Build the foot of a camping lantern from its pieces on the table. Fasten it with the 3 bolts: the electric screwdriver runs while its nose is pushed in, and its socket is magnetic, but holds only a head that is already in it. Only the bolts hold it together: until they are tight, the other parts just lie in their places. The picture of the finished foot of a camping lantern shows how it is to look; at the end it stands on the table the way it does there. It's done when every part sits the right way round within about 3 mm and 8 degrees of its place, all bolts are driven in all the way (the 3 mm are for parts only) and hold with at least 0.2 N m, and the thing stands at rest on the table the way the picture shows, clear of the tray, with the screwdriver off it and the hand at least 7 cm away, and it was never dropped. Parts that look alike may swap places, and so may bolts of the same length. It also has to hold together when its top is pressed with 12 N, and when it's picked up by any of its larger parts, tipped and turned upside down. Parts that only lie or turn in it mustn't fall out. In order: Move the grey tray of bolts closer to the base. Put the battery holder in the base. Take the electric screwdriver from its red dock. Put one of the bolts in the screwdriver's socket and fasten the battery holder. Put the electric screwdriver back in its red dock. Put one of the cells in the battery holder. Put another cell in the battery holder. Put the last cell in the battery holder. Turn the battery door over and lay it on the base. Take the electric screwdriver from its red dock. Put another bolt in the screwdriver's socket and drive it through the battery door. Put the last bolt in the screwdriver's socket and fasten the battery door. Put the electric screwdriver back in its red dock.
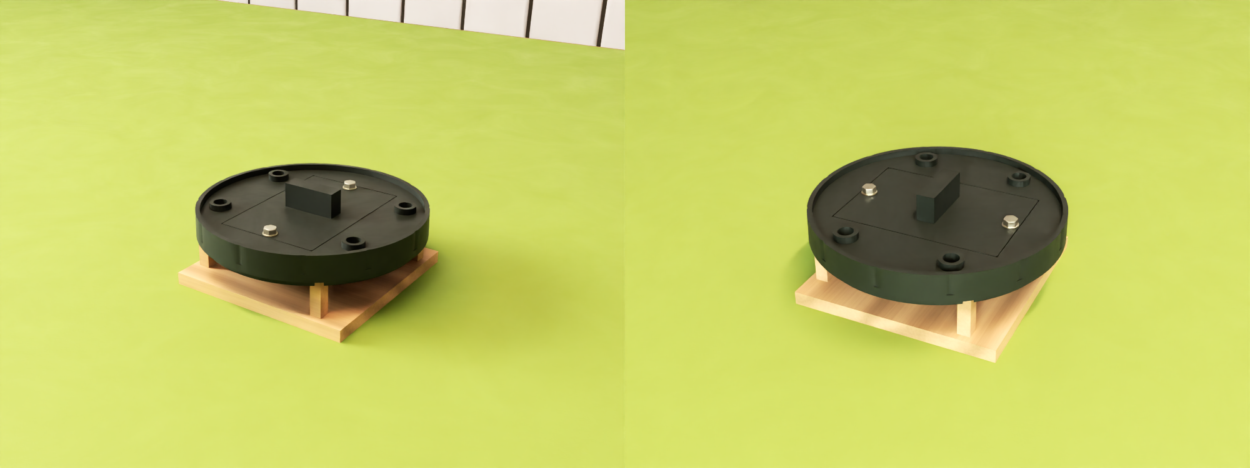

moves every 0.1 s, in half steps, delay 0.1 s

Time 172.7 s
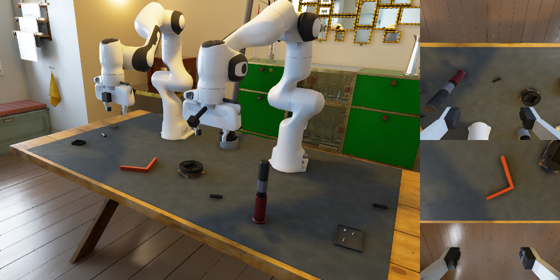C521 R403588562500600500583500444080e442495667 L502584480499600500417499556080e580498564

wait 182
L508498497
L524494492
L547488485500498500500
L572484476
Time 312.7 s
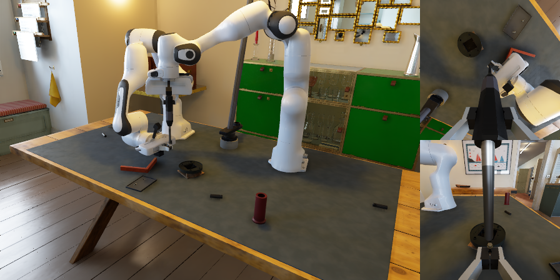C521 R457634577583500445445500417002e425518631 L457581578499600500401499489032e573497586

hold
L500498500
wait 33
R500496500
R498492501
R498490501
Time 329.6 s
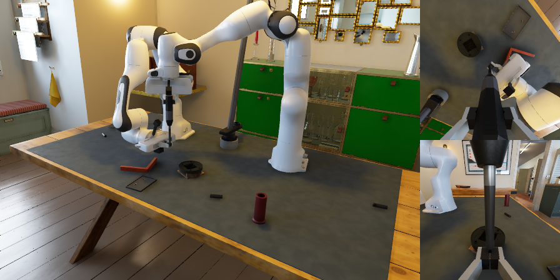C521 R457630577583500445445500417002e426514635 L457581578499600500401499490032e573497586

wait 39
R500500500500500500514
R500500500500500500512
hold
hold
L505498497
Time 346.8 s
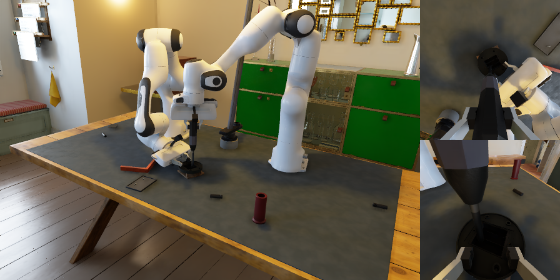C521 R477647567579533448445501416045e441517628 L484606566499600500401499490032e585494580

L500504500
L502506499
L502508499
L502510499
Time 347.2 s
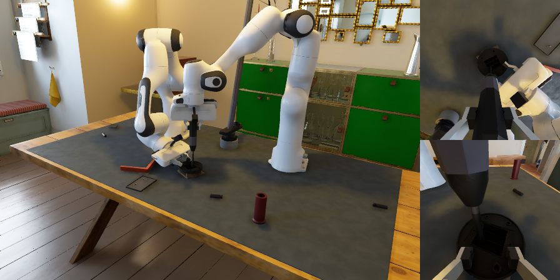C521 R477647567579533448445501416045e441517628 L484607566499600500401499490032e585494580

hold
L500508500
hold
hold
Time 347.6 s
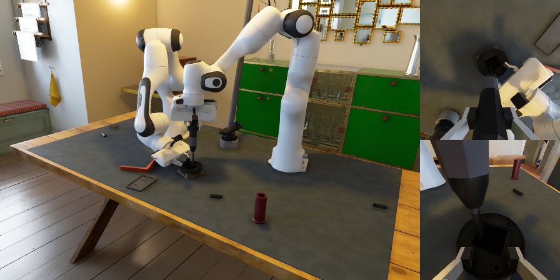C521 R477647567579533448445501417045e441517628 L484607566499600500401499489032e584494580

hold
hold
L501508502
hold
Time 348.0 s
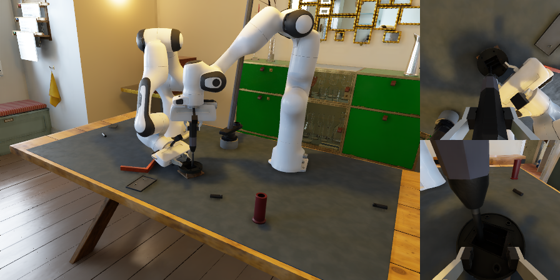C521 R477647567579533448445501417045e441517628 L484607566499600500401499489032e584494580

hold
hold
hold
hold
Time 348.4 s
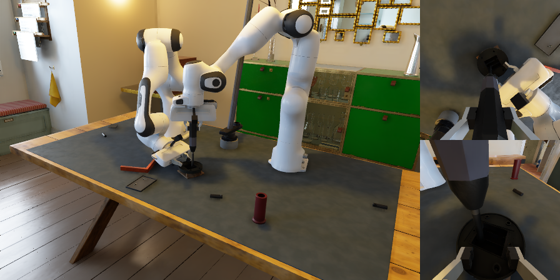C521 R477647567579533448445501417045e441517628 L484607567499600500401499489032e584494580

hold
L502508499
hold
hold
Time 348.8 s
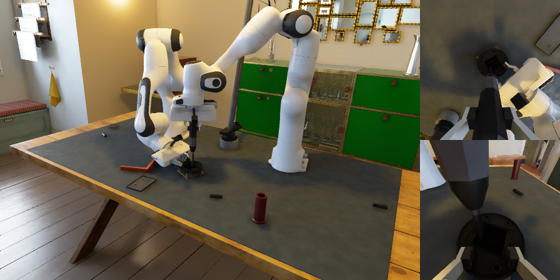C521 R477647567579533448445501417045e441517628 L484607566499600500401499490032e584494580

hold
hold
hold
hold
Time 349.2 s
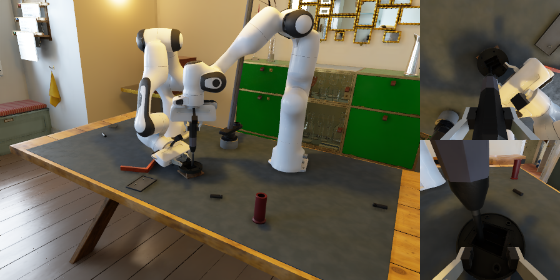C521 R477647567579533448445501417045e441517628 L484607566499600500401499489032e584494580

hold
L500508500
hold
hold
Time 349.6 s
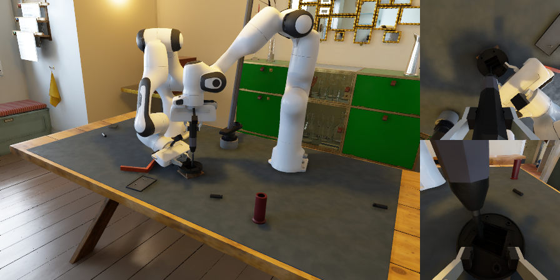C521 R477647567579533448445501417045e441517628 L484608566500600500401500489032e584494580

L503508501
hold
hold
hold
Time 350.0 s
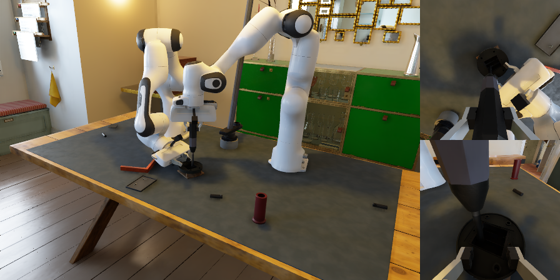C521 R477647567579533448445501417045e441517628 L484608566499600500401499489032e584494580

hold
hold
hold
hold
